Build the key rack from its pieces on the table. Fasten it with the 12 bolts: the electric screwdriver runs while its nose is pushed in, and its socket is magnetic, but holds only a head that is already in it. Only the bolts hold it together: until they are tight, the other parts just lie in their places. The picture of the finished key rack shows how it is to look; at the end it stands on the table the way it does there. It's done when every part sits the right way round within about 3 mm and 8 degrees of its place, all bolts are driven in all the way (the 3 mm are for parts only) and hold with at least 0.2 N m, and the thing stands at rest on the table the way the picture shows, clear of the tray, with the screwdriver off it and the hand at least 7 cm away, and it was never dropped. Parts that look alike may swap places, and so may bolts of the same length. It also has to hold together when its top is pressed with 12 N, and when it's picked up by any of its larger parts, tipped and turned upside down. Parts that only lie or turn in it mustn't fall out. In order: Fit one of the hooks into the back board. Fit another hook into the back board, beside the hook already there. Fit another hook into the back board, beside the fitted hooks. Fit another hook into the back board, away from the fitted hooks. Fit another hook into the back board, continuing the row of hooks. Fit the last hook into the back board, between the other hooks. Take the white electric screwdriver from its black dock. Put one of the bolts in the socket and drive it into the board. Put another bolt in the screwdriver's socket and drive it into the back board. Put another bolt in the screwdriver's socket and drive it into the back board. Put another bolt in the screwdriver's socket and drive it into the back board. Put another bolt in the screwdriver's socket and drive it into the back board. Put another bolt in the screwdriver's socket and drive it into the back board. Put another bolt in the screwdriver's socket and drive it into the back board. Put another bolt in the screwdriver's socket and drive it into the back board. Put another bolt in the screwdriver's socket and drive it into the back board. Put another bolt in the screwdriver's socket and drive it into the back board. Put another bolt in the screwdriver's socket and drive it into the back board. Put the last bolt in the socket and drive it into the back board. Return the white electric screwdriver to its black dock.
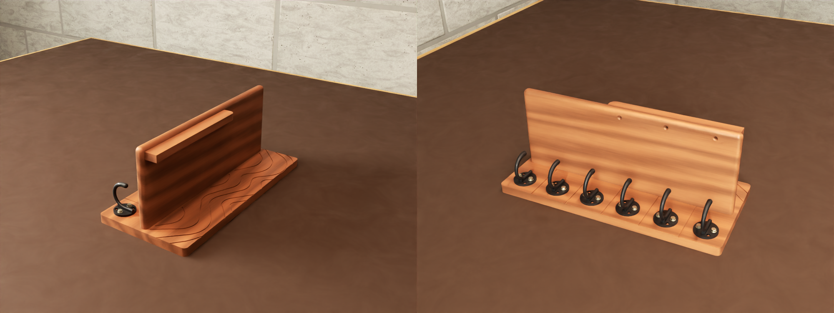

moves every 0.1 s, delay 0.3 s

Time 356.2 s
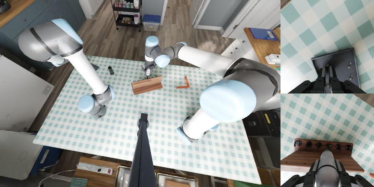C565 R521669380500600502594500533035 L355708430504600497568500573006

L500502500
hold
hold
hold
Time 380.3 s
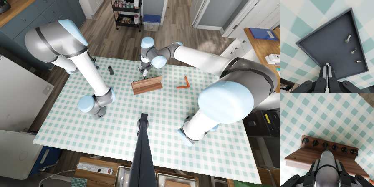C565 R514669378499600502588500547035 L368707438480593532415500447002

R499501500
hold
hold
hold
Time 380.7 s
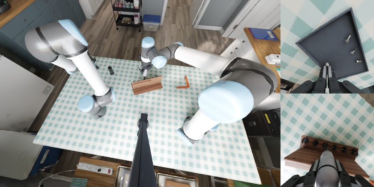C565 R514669378499600502588500547035 L368707438480593532415500447002

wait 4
L500500500
R500500500 L500498500
R500501501 L501495500
R500502500 L502490499500500499500
R500503500 L504485497
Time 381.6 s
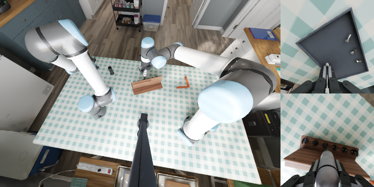C565 R514669378499600502588500547035 L368707438480593531415500447002

R500504500 L510481494498499497500
R500504500 L517478490495499494500
R500504500 L526477486493499492500
L534476482492498490500
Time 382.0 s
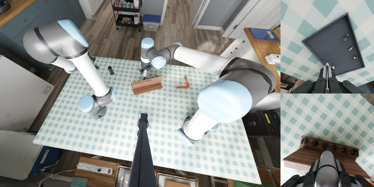C565 R514670378499600502588500547035 L369702437481593531416501446002

L540476478490498488500
R500504500 L544476475489498486500
L545479473488497486500
L545482472488497486500
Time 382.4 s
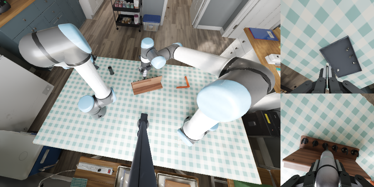C565 R514671378499600502588500547035 L381693430492597521417506444002

L545484472488498486500
R500504500 L544486472488498486500
L545487473487498487500
L546487474487498487500
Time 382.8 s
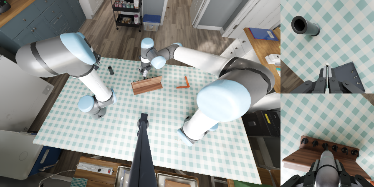C565 R514671378499600502588500547035 L401684418511599506421512439002

L546487473487498487500
R500504500 L547488472487498487500
L548490472487498487500
R500504500 L547491472486498487500
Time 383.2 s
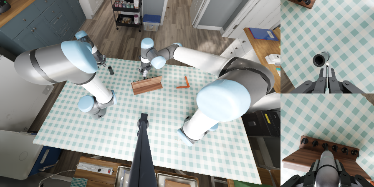C565 R514671379499600502588500547035 L420678406528595489426514434002

L547492472486498487500
L547493472487498488500
L548494473487498488500
R500504499 L547495474486498488500
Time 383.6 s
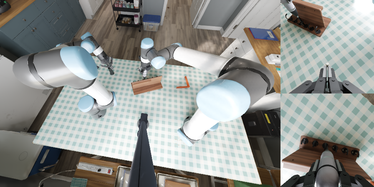C565 R514671379499600502588500547035 L441674393544585472430513429002

L547498474486498488500
R500504500 L547500473486499488500
L546501474486499488500
L545501475486499489500
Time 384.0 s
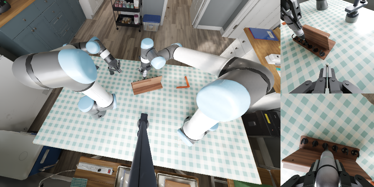C565 R514671378499600502588500547035 L461671381558570458434510425002

L542504477487499490500
R501504500 L536508480489499491500
L528511484491499493500
L520510488494499495500
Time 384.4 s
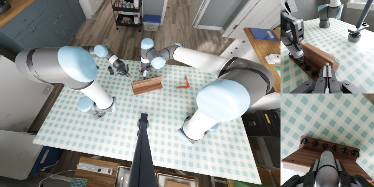C565 R514672378499600502588500547035 L481672370567551446436504424002

L512508493497499497500
L506507497
hold
L500502500
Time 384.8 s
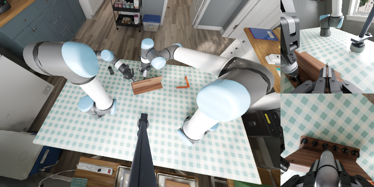C565 R514672379499600502588500547035 L491676363571538441436500423002

hold
hold
hold
hold
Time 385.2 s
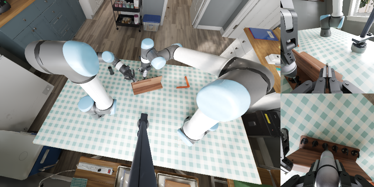C565 R514672379499600502588500547035 L492677363572538442437501423002

L500501500
L500502500
L500503500
L500503500
L500503500
R500499500 L500500500
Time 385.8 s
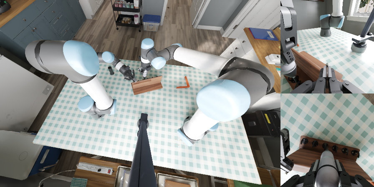C565 R514672379499600502588500547035 L492678363572538442437501423002

hold
hold
hold
hold
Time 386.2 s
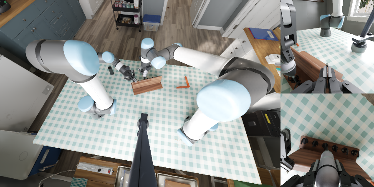C565 R514671379499600502588500547035 L492678363572538442437501423002

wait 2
R500500500
R500497500 L500501500
R500494500
R500490501
R500484501 L500501500500500500500
R500478500
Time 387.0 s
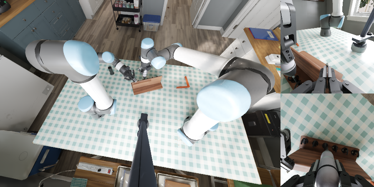C565 R514671378499600502588500547035 L492678363572538442437501423002

R500474499
R500474500
R500480500
R499487500
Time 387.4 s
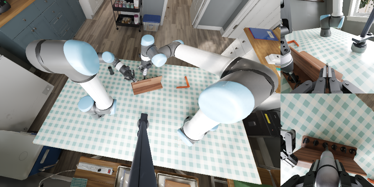C565 R514665379499600502588500547035 L492678363572537442437501423002

R499494500
R500497500
hold
hold
